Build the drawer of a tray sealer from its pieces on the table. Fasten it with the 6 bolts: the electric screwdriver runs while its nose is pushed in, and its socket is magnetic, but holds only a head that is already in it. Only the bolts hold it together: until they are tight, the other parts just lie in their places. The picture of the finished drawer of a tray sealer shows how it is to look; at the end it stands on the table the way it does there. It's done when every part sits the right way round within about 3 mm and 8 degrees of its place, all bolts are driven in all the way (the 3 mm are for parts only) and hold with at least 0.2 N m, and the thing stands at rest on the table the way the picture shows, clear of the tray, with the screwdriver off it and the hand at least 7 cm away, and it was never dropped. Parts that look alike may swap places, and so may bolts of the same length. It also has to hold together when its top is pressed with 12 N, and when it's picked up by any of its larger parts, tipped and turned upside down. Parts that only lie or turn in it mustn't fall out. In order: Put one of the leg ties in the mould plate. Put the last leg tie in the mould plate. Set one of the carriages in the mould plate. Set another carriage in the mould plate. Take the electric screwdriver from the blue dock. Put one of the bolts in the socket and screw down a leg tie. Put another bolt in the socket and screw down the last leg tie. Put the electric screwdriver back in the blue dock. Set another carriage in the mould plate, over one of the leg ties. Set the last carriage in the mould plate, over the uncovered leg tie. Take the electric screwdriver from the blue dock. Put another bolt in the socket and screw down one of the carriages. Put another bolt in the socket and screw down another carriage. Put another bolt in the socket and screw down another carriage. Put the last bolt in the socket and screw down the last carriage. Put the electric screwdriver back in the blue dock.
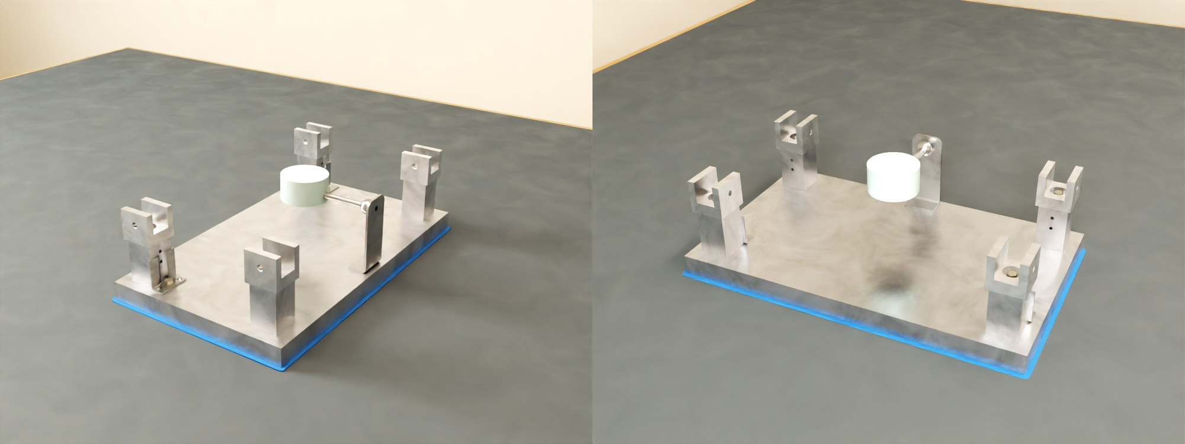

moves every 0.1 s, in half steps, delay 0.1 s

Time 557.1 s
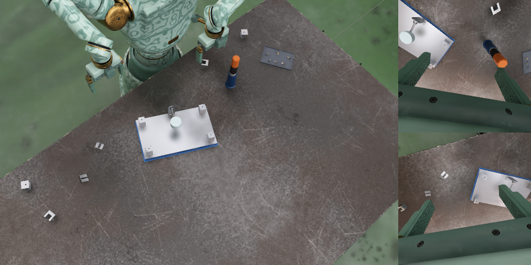C566 R432867461501600499575500566110e384794513 L526876502499600499576501565110e570814560

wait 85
E508496
E527486
E546476
E551473
E537480
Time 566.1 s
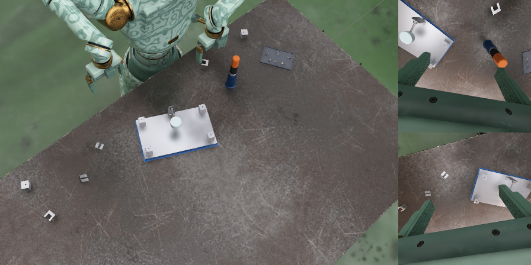C566 R432867461501600499575500566110e384794513 L526876502499600499576501565110e570814560

hold
hold
hold
hold
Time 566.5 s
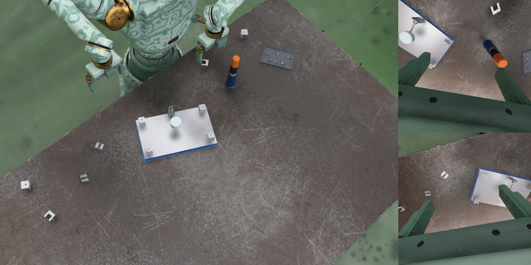C566 R432867461501600499575500566110e384794513 L526876502499600499576501565110e570814560

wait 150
B500498500
B500494500
B499489500
B499483500
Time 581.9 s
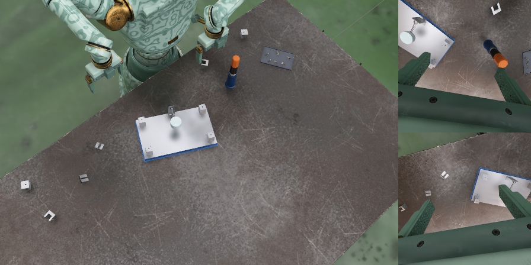C566 R431867461500600499575500566110e384794513 L525876501499600499576501565110e569814559

R497500500 L497498500 B499477500
B498471501
L498500499 B498466501
B498462500
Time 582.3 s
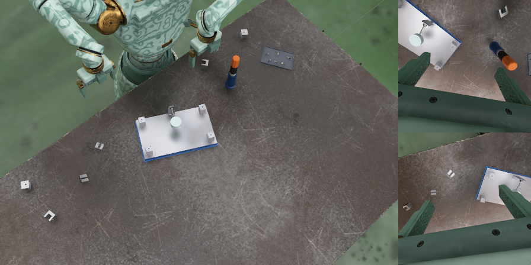C566 R424867455500600499575500566110e376794507 L518876495499600499576501565110e562814554

B498458500
B498455501
B497452501
B497449500
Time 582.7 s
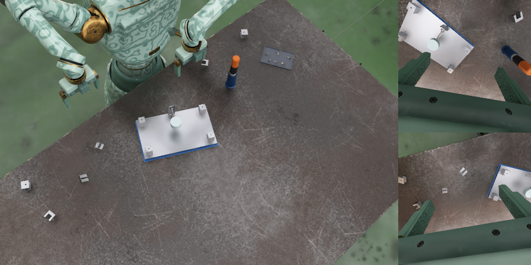C566 R410867444501600499575500566110e362794496 L504876485499600499576501565110e548814543

B497448500
B497447501
B497447501
B497448501
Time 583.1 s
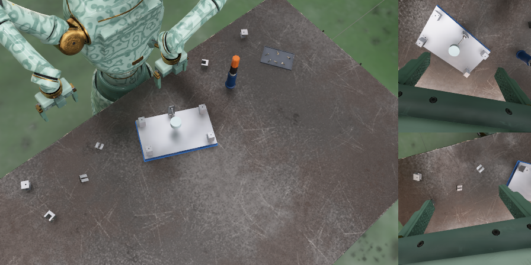C566 R392867430501600499575500566110e345794482 L486876471499600499576501565110e530814529

B498449500
B498450500
B497453501
B497457501
